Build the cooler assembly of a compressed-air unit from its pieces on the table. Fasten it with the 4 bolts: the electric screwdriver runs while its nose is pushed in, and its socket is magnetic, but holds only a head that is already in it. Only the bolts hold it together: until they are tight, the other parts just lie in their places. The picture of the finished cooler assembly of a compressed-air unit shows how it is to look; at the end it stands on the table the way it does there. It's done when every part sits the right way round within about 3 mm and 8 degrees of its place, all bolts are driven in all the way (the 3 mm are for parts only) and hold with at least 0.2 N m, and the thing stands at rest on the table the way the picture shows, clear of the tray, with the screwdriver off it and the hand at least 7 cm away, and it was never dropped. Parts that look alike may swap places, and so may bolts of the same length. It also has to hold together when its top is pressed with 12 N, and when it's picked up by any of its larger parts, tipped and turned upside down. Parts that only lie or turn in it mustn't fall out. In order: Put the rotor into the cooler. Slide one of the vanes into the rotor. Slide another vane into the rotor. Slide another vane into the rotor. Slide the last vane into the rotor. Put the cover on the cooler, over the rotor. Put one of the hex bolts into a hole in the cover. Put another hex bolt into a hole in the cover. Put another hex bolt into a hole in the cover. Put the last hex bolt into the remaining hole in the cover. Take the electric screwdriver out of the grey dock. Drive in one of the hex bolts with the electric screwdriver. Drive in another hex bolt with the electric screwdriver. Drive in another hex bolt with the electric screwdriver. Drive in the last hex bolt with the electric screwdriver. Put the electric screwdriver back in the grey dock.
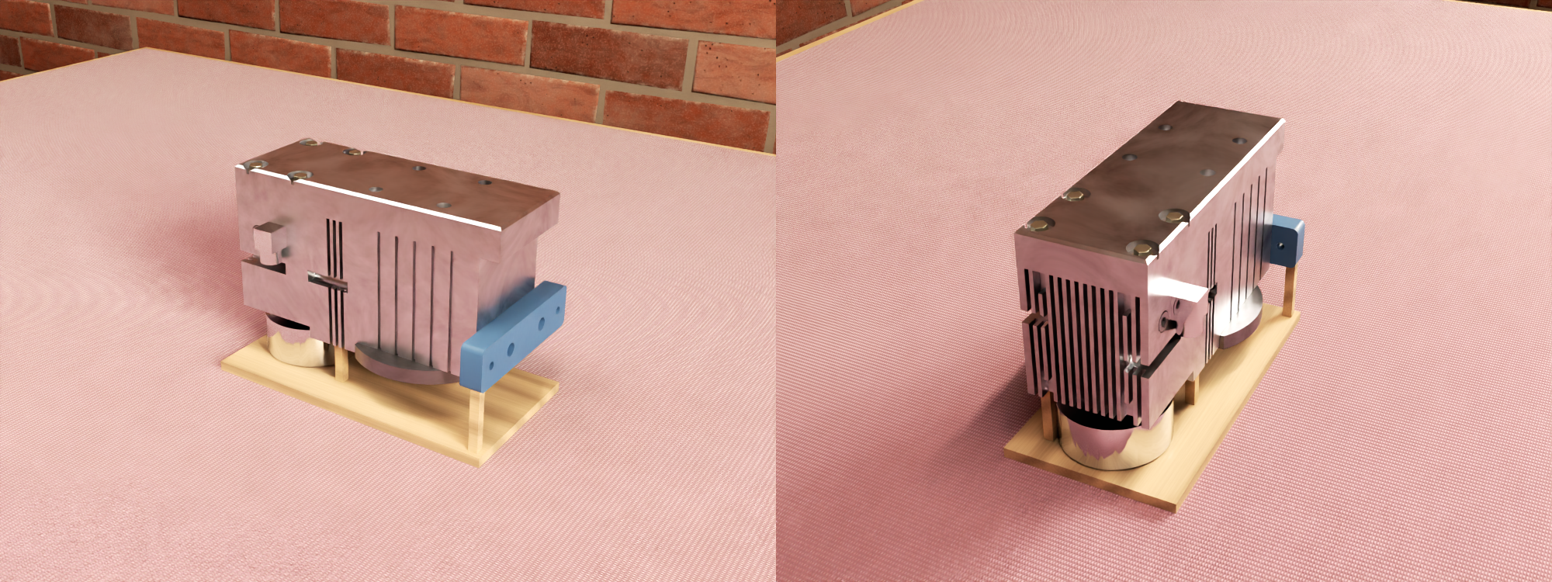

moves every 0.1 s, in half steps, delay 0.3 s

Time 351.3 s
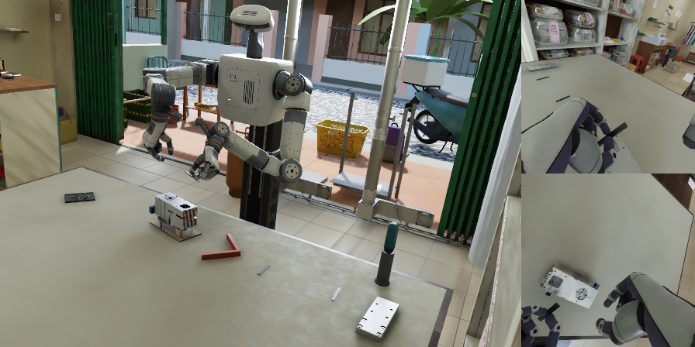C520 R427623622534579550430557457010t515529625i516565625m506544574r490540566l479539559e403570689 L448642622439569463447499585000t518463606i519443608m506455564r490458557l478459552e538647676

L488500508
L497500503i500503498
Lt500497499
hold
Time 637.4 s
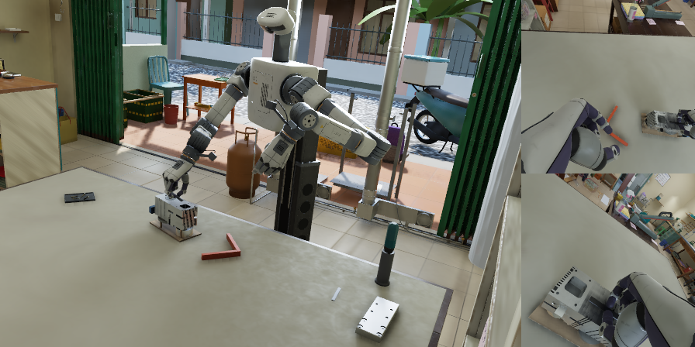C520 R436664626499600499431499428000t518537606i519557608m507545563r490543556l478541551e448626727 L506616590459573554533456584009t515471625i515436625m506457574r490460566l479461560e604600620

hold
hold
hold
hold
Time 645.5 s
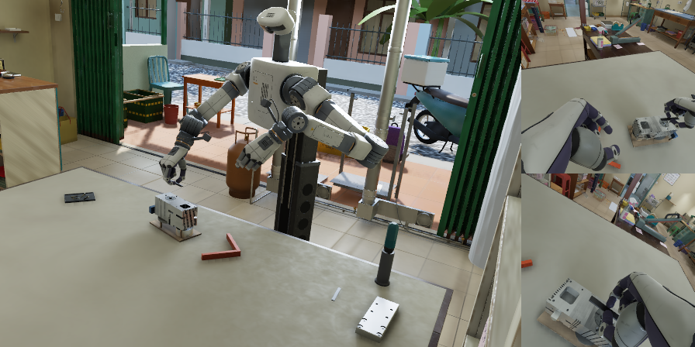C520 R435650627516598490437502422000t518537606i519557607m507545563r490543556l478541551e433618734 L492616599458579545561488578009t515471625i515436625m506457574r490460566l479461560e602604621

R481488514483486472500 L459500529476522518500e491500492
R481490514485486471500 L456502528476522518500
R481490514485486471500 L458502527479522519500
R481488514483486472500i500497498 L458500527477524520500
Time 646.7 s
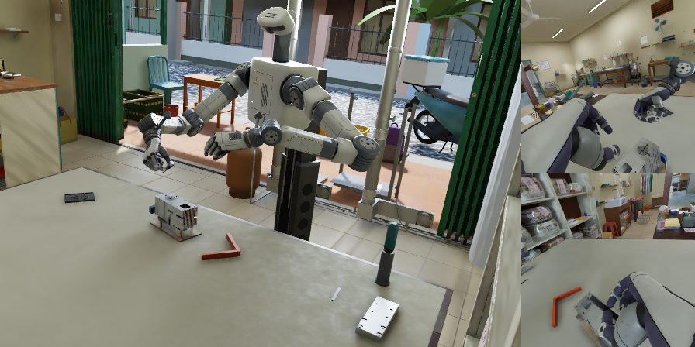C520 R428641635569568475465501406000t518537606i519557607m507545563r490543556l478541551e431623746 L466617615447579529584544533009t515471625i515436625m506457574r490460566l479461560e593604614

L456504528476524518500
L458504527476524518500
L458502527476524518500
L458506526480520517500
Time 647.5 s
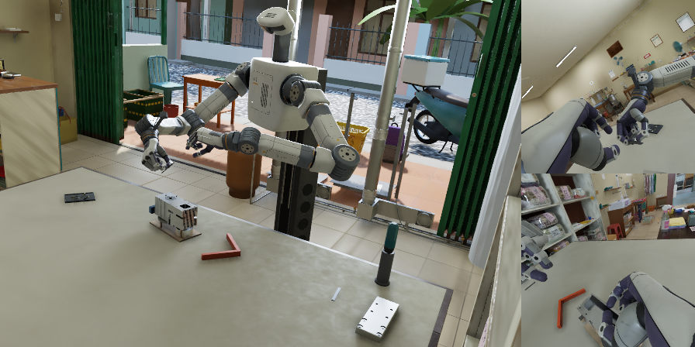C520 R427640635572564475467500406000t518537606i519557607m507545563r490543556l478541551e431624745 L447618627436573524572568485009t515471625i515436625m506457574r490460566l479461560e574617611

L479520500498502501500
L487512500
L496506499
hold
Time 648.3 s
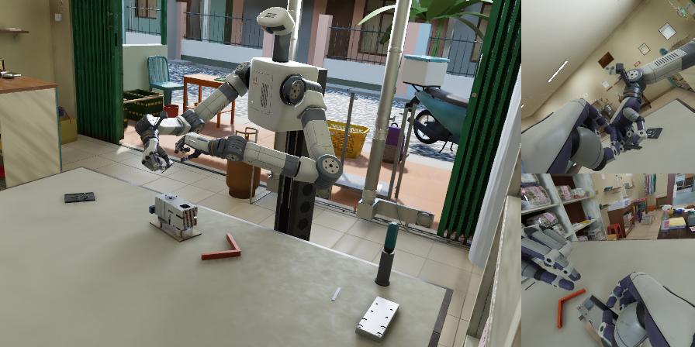C520 R427640635572564475467500406000t518537606i519557607m507545563r490543556l478541551e431624745 L439623629434571524567570476009t515471625i515436625m506457574r490460566l479461560e566624614

Rt500503498
hold
hold
hold
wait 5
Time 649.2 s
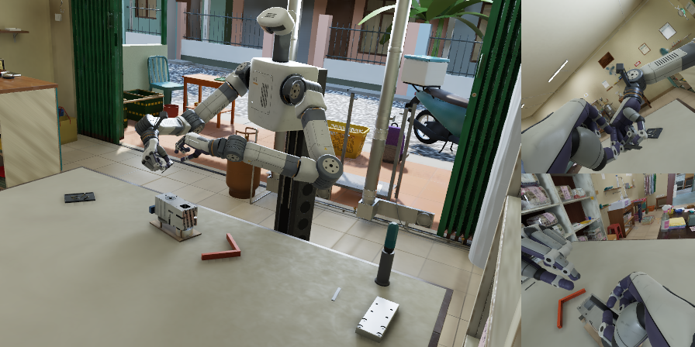C520 R427640635572564475467500406000t518537606i519557607m507545563r490543556l478541551e431624745 L439623629434571524567570476009t515471625i515436625m506457574r490460566l479461560e566623614

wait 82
Rt499503499
hold
hold
hold
Rt500504498
hold
hold
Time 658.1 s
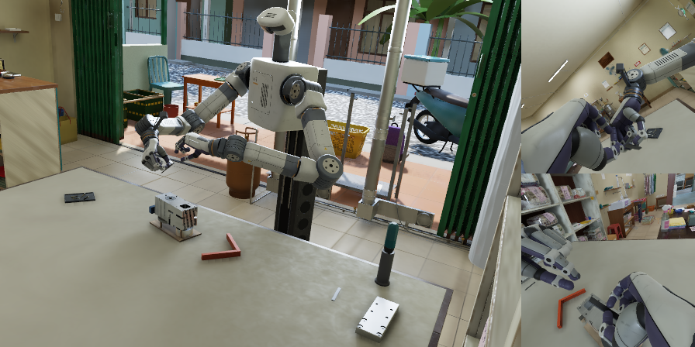C520 R427640635572564475467500406000t517537606i519557607m507545563r490543556l478541551e431624745 L439623629434571524567570476009t515471625i515436625m506457574r490460566l479461560e566623614

hold
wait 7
Rt501504498
hold
hold
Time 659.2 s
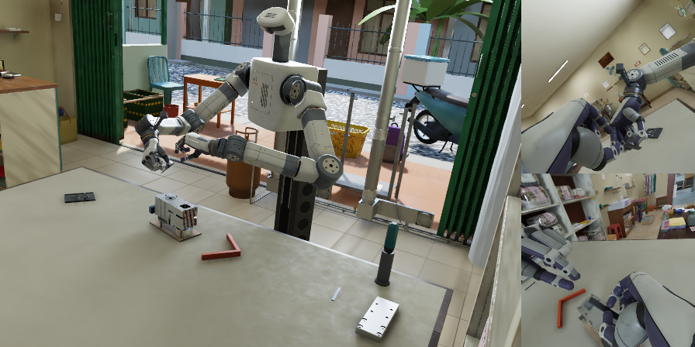C520 R427640635572564475467500406000t517537606i519557607m507545563r490543556l478541551e431624745 L439623629434571524567570476009t515471625i515436625m506457574r490460566l479461560e566623614

hold
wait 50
Ri500497499
hold
hold
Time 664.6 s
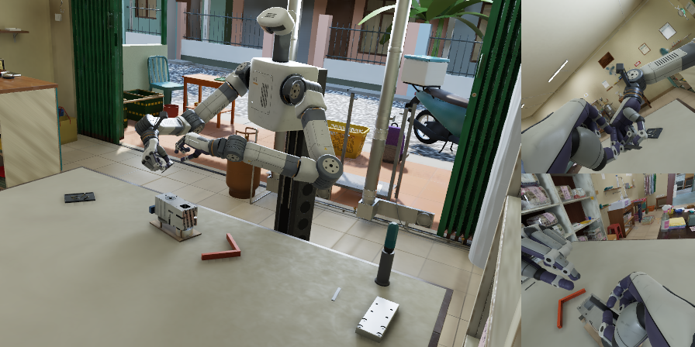C520 R427640635572564475467500406000t517537606i519557607m507545563r490543556l478541551e431624745 L439623629434571524567570476009t515471625i515436625m506457574r490460566l479461560e566623614

hold
Ri501497498
hold
hold
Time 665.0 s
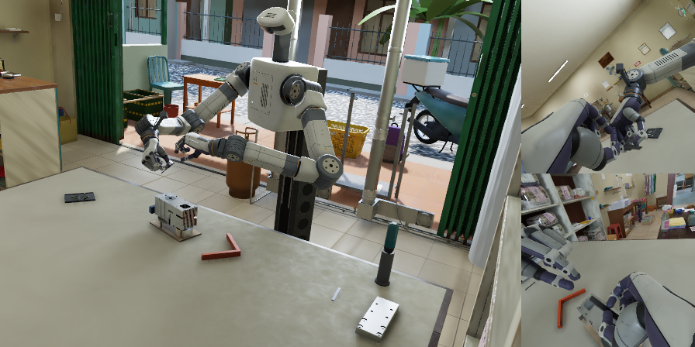C520 R427640635572564475467500406000t518537606i518557607m507545563r490543556l478541551e431624745 L439623629434571524567570476009t515471625i515436625m506457574r490460566l479461560e566623614

hold
hold
hold
hold
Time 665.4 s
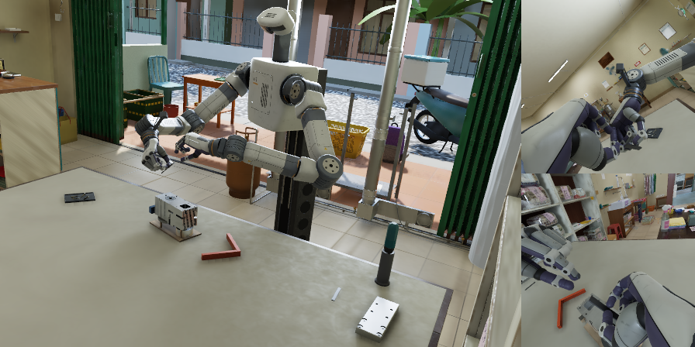C520 R427640635572564475467500406000t518537606i519557607m507545563r490543556l478541551e431624745 L439623629434571524567570476009t515471625i515436625m506457574r490460566l479461560e566623614

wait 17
L498502501501500502500
Ri500497499 L496508501503502503500
L492516502506504506500
L489524505511506507500t500497499
L485530507513508509500t500496500i500504501
L483530505511506509500i500504500
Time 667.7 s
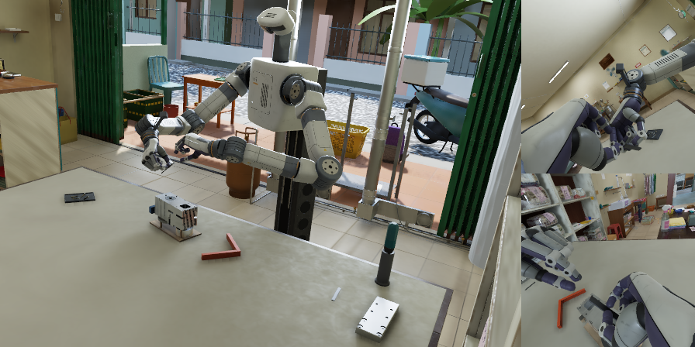C520 R427640635572564475467500406000t518537606i519557607m507545563r490543556l478541551e431624745 L438624629433570525566572477009t515471625i515436625m506457574r490460566l479461560e565625615

L481528508509504508500t500497499i500502499
L481522508506504505500t500499500i500501500
L483518507
L487514506
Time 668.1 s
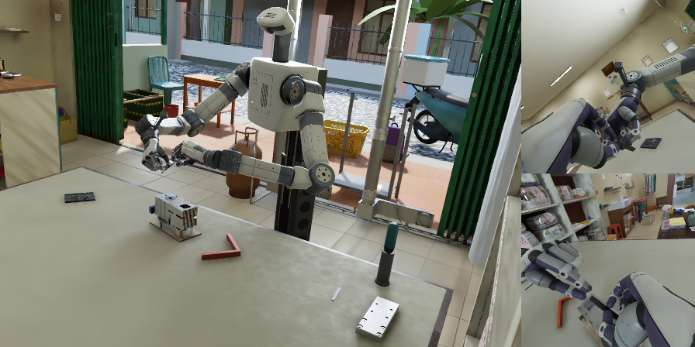C520 R427641635572564475467501406000t518537606i518557608m507545563r490543556l478541551e431624745 L435630631430562534559578480003t515467624i516440625m506457574r490460566l479461560e560635624

L489512505
L493508504
L497504503
hold
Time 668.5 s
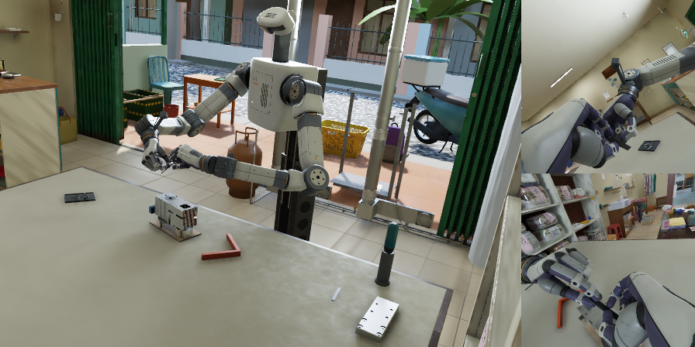C520 R427640635572564475467500406000t518537606i518557608m507545563r490543556l478541551e431624745 L432634632430562536559579480003t515466625i516439626m506457574r490460566l479461560e556637626

Ri501497498 Lt500498500i500502500
Lt500495500i500506500
Lt500495500i501507500
Lt500495500i501507500
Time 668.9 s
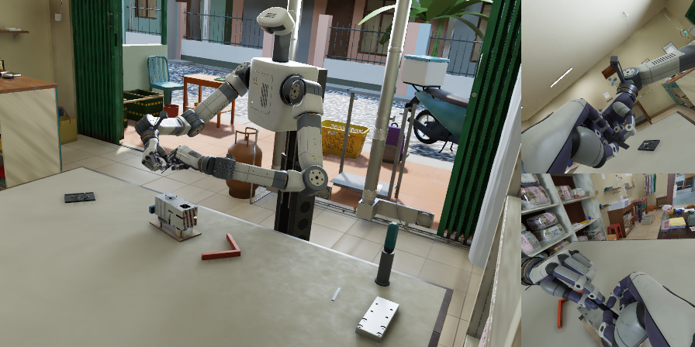C520 R427640635572564475467500406000t518537606i519557607m507545563r490543556l478541551e431624745 L431634633430562536559579480003t515466625i516440626m506457574r490460566l479461560e556637626

Lt500495500i501505499
Lt500498499
Lt501494497i501507497m500500499r500500499l500500499
Lt501489496i501507497m500500497r500500497l501500497
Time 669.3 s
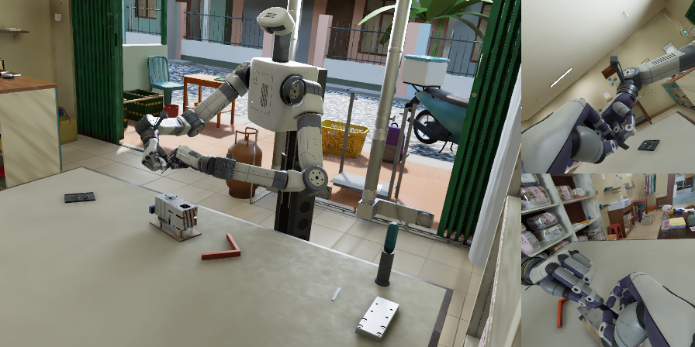C520 R427641635572564475467500406000t518537606i519557607m507545563r490543556l478541551e431624745 L431634633430562536559578480000t515462625i516447626m506457574r490460566l479461560e556637626

Lt501488496
Lt501489497i501504498m500500497r500500497l501500497
Lm500500497r500500497l500500497
Lm500500497r500500497
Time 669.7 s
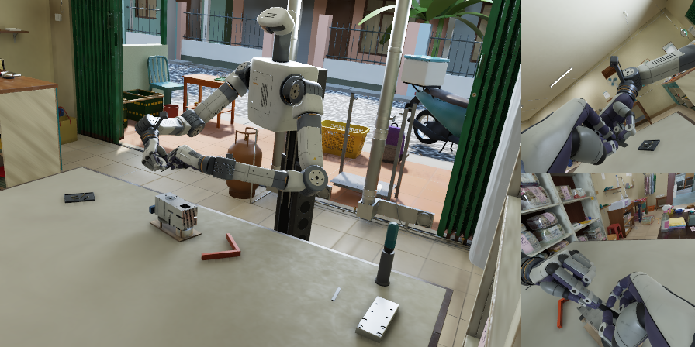C520 R427640635572564475467500406000t518537606i519557607m507545563r490543556l478541551e431624745 L431634633430562536559578480000t515463625i517450625m506457572r490460564l479461557e556637626

Lm500500497r500500497l500500498
Lm500500497r500500497l500499498
Rt500502499i500499500 Lt502485495i501506497m500500497l500499498
Rt500500499i500499500 Li501507497m500500497r500499498l500499498
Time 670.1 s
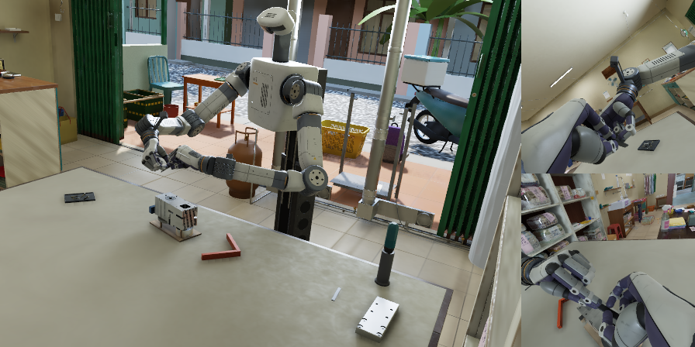C520 R427640635572564475467500406000t518537606i519557607m507545563r490543556l478541551e431624745 L431634633430562536559578480000t515463625i517450625m506457568r490460560l479461554e556637626

Rt500498500i500502500 Lt502486495
Rt500495502i500505500 Lm500499498l500499499
Rt500492501i499508500m500499503r500499502l500500501 Lr499499499
Rm500499506r500498504l500499504 Lm500499499l500499499
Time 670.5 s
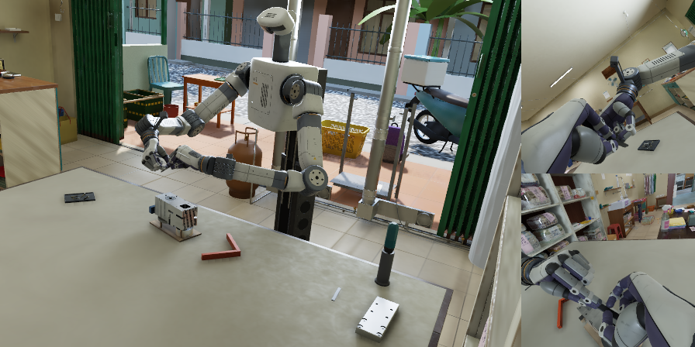C520 R427640635572564475467500406000t517537606i519557607m507545563r490543556l478541551e431624745 L431634633430562536559578480000t515462625i517450625m506457565r490460558l479460552e556637626

Rm500499507r500499504l500499503 Lr500499499
Rt500498499m500500506l501498505 Lr500498499
R498498501m500500505r500500502l501500503
R492494502r500500502 Lt503486495
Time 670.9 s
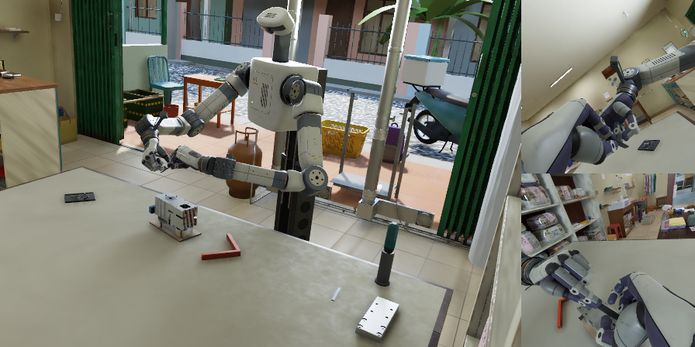C520 R427640635572564475467500406010t517529607i518565607m507544569r490541560l478540554e431624745 L431634633430562536559578480000t515462625i517450625m506455563r490459556l478458551e556637626

R481482506r500500502l500500502
R469470509r500500502l500499502
R460462512r500500502 Li501506497
R453458517r500500502
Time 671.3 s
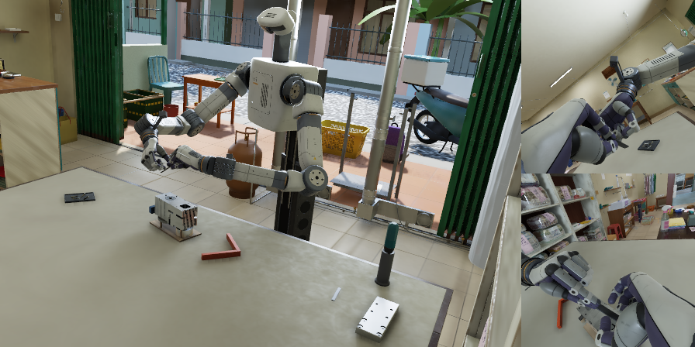C520 R426640635572564475467501406011t518528606i518565607m507544574r490541562l478540557e431623745 L431634633430562536559578480000t515462625i517450625m506455563r490457556l478458551e556637626

R460468514
R479482506r500499501
Rr500499501
L500500500
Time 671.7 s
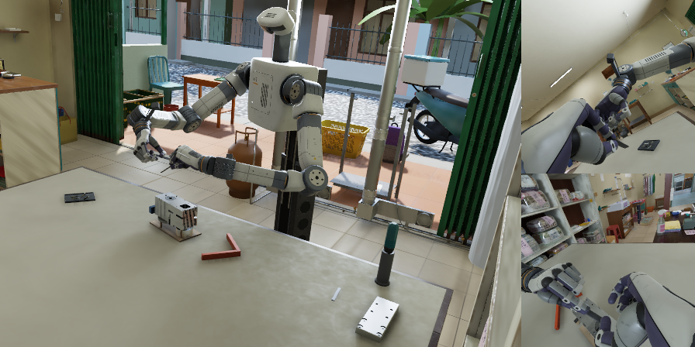C520 R418632638572564475467500406011t518528606i518565607m507544574r490541565l478539559e427619745 L431634633430562536559578480000t515462625i517450625m506455563r490457556l478458551e556637626

hold
Lt504486495
hold
hold
